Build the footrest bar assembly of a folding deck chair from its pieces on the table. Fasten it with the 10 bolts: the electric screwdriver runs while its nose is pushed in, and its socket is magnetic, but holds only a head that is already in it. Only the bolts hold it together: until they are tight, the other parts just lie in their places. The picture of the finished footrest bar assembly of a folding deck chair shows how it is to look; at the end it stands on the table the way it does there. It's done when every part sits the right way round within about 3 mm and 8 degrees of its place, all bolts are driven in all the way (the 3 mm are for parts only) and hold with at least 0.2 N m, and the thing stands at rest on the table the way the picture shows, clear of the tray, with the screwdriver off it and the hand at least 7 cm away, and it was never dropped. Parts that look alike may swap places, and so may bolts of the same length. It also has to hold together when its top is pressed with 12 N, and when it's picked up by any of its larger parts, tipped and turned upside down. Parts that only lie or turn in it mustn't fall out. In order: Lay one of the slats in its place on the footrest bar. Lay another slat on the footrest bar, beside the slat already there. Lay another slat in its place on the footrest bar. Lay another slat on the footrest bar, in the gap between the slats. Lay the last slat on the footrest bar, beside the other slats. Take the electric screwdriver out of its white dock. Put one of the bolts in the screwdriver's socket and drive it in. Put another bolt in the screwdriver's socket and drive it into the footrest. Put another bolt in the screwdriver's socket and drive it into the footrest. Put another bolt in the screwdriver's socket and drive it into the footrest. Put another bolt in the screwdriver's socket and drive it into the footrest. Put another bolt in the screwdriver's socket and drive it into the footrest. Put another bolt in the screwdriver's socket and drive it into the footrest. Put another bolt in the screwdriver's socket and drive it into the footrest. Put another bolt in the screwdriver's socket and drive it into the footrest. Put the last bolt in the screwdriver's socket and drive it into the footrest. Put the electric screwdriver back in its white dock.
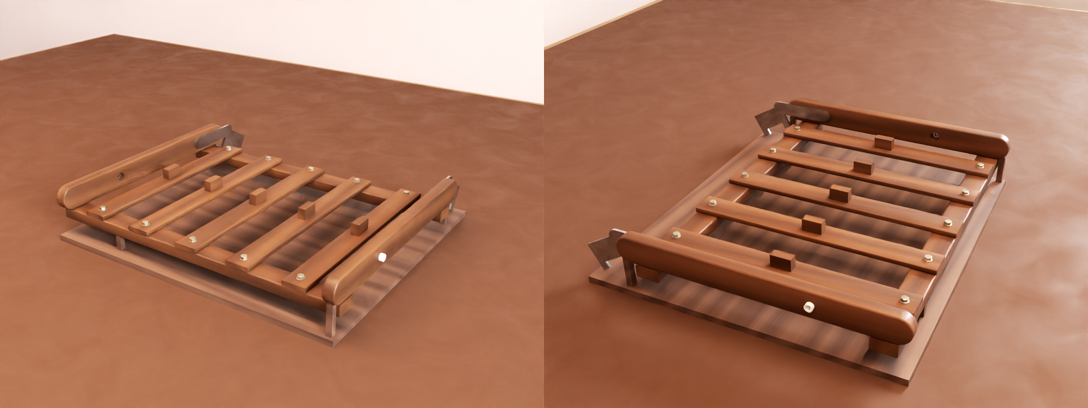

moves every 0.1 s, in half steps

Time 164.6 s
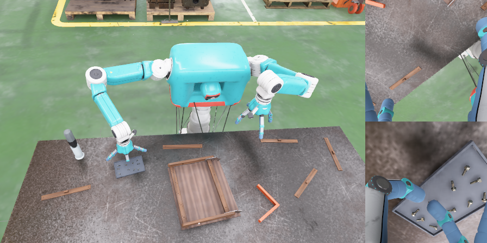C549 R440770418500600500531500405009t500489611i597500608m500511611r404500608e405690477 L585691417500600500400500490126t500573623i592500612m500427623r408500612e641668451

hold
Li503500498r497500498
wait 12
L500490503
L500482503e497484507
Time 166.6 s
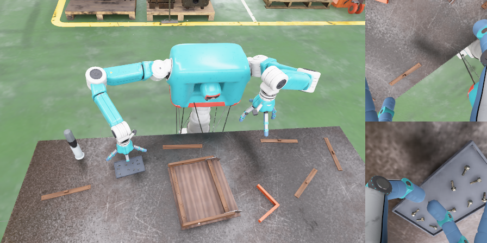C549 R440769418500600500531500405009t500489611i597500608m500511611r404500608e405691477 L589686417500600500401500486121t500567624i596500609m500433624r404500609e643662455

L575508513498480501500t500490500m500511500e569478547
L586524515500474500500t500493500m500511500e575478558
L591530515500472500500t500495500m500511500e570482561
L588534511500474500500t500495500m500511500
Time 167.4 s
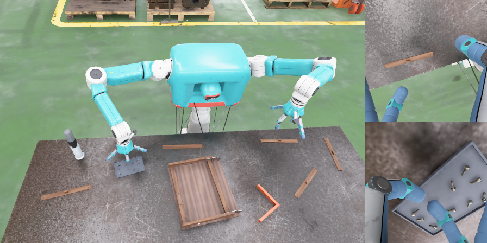C549 R440769418500600500531500405009t500489611i597500608m500511611r404500608e405691477 L626700422500600499414500450076t500548624i596500609m500459624r404500609e671662477

L588540511500474500500t500492500m500512500
L591542512500474500500t500492500m500513500
L594542515500474500500t500488500m500506500
L592544516499472498500t500487500m500506500
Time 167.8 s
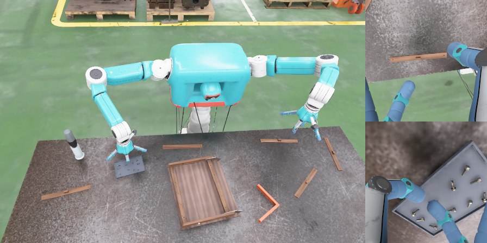C549 R440770418500600500531500405009t500489611i597500608m500511611r404500608e405691477 L646710425500600499425499434052t500538624i596500609m500472624r404500609e681668489

L587548517499472498500t500487499m500504499
L585550514500474500500t500498499m500507498
L586550508500476500500t500494498i499500501m500512496r501500501
L589548506500476500500t500491496i496500503m500517493r504500503
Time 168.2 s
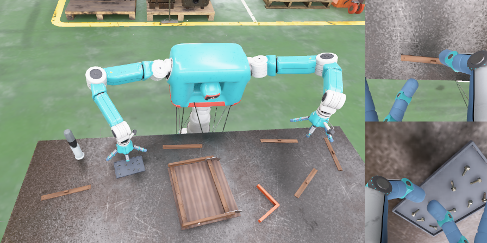C549 R440770418500600500531500405009t500489611i597500608m500511611r404500608e405691477 L666722428500600499440499420036t500528623i596500609m500479622r404500609e686672498

L588546511500474500500t500488495i493500505m500517492r507500505
L587546517500474500500t500491496m500511494
L586550518499476498500t500504504i504500496m500486506r496500496
L585554516499476498500t500506505i506500495r494500495
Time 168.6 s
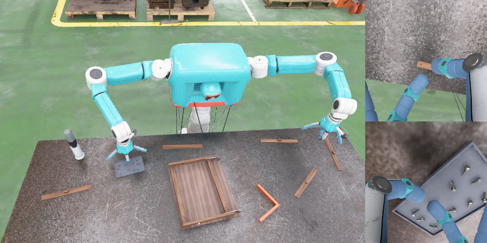C549 R440769418500600500531500405009t500489611i597500608m500511611r404500608e405691477 L685733431500600499457500410013t500518619i590500613m500492616r410500613e688675504

L581554514500476500500t500506504i506500495r494500495
L580554513500476500500i502500498m500493502r498500498
L579556508499476498500i501500499r499500499
L579558505499476498500
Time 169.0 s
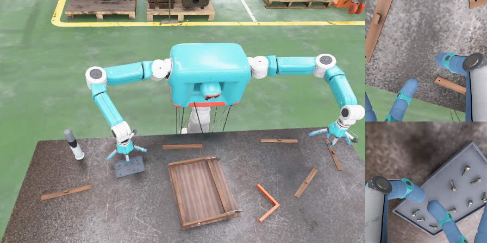C549 R440769418500600499531500405009t500489611i597500608m500511611r404500608e405691477 L703746434500600500474500403034t500524623i595500609m500477623r405500609e690679504

L581560507500476500500i500500501r500500501e498522477
L578558511500476500500
L568554511499480498500i501500500r499500500
L557550509499484498500
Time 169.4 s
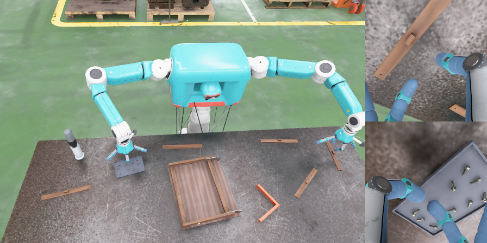C549 R440770418500600500531500405009t500489611i597500608m500511611r404500608e405690477 L720760436500600500491500400034t500524623i596500609m500476623r404500609e689686499

L539542507500488500500
L521532505500494500500
L510520503
L503510500
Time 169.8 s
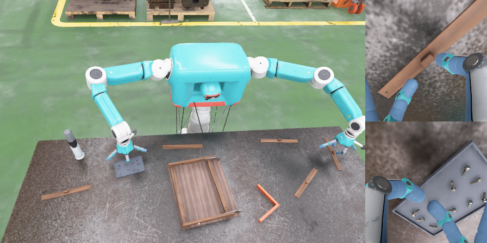C549 R440770418500600500531500405009t500489611i597500608m500511611r404500608e405690477 L726768437500600500497500400034t500524623i596500609m500476623r404500609e689691495

L500502500
hold
hold
hold
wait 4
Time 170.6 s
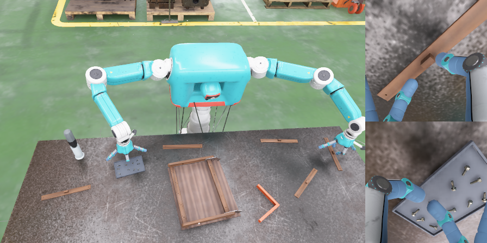C549 R440770418500600500531500405009t500489611i597500608m500511611r404500608e405690477 L726768437500600500497500400034t500524623i596500609m500476623r404500609e689692495

hold
hold
hold
hold
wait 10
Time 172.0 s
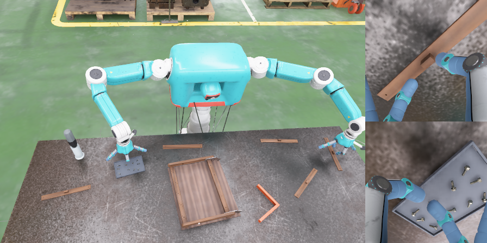C549 R440770418500600500531500405009t500489611i597500608m500511611r404500608e405690477 L726768437500600500497500400034t500524623i596500609m500476623r404500609e689692495

hold
hold
hold
hold
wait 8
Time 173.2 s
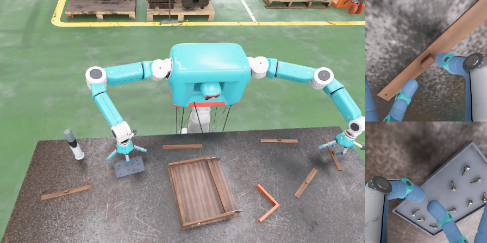C549 R440770418500600500531500405009t500489611i597500608m500511611r404500608e405690477 L726768437500600500497500400034t500524623i596500609m500476623r404500609e689692495

hold
hold
hold
hold
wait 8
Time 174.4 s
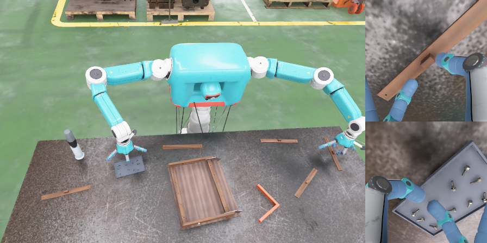C549 R440770418500600500531500405009t500489611i597500608m500511611r404500608e405690477 L726768437500600500497500400034t500524623i596500609m500476623r404500609e689692495

hold
hold
hold
hold
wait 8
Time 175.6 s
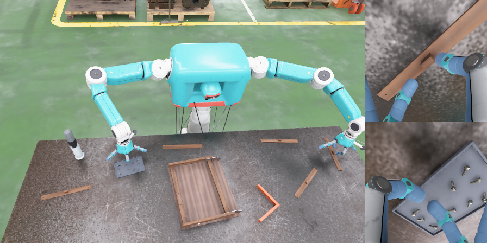C549 R440770418500600500531500405009t500489611i597500608m500511611r404500608e405690477 L726768437500600500497500400034t500524623i596500609m500476623r404500609e689692495

hold
hold
hold
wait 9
L498494501500498500500
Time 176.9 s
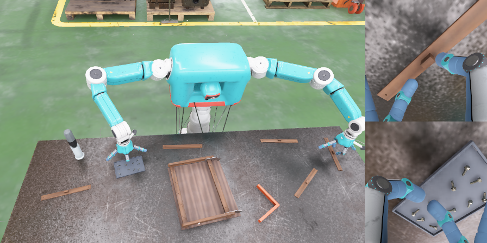C549 R440770418500600500531500405009t500489611i597500608m500511611r404500608e405690477 L726768437500600500497500400034t500524623i596500609m500476623r404500609e689692495

L500490500500496500500
L501486502500488500500
L500484500500476500500
L500486500500462500500
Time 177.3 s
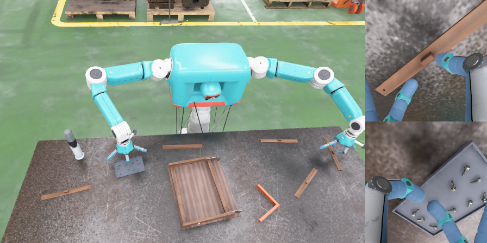C549 R440770418499600500531500405009t500489611i597500608m500511611r404500608e405690477 L726767437500600500507500400034t500524623i596500609m500476623r404500609e689691495

L500490500500450500500
L500494500500442500500
L500496500500438500500
L500496500500436500500
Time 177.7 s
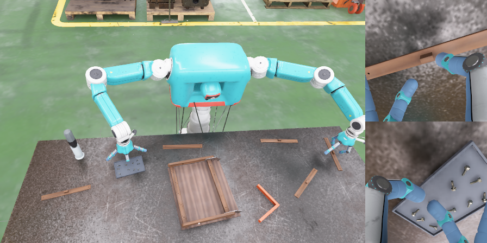C549 R440770418500600500531500405009t500489611i597500608m500511611r404500608e405690477 L726766436500600500547500412034t500524623i596500609m500476623r404500609e689690495

L500496500500434500500
L498496501500434500500
L498498501500436500500
L501498502500436500500
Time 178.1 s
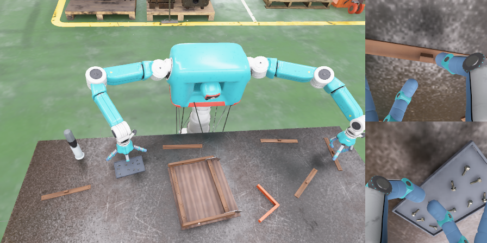C549 R440770418500600500531500405009t500489611i597500608m500511611r404500608e405690477 L726766436500600500584500445034t500524623i596500609m500476623r404500609e689690495

L501496502500436500500e498492497
L500496503500434500500
L500496503500434500500
L500498503502436499500
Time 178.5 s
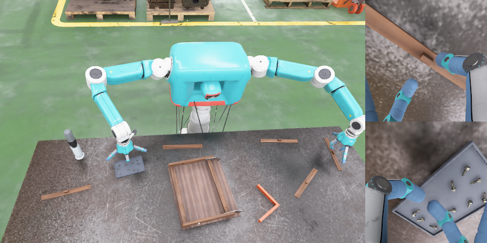C549 R440770418500600500531500405009t500489611i597500608m500511611r404500608e405690476 L726766437500600500600500492034t500524623i596500609m500476623r404500609e688689494

L500496500500436500500
L498496501500434500500
L500496503500434500500
L501496502500436500500
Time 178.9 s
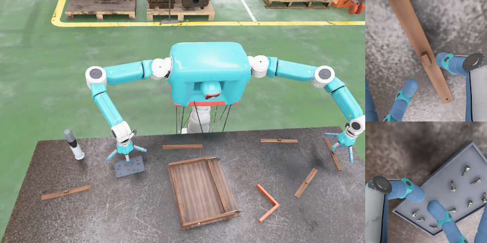C549 R440770418500600500531500405009t500489611i597500608m500511611r404500608e405690476 L726766437500600500592500540034t500524623i596500609m500476623r404500609e688688494

L500496500500434500500
L498496501500434500500
L498496501500436500500
L501496502500436500500
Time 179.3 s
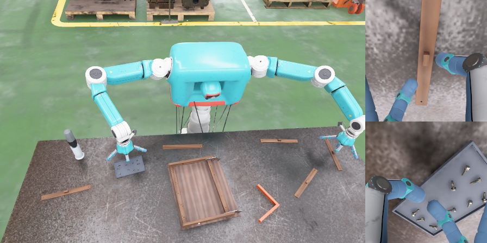C549 R440770418500600500531500405009t500489611i597500608m500511611r404500608e405690476 L726766437500600500562500579034t500524623i596500609m500476623r404500609e688688494

L500496500500434500500
L500498500500438500500e495494493
L500502500500444500500
L501504502500456500500
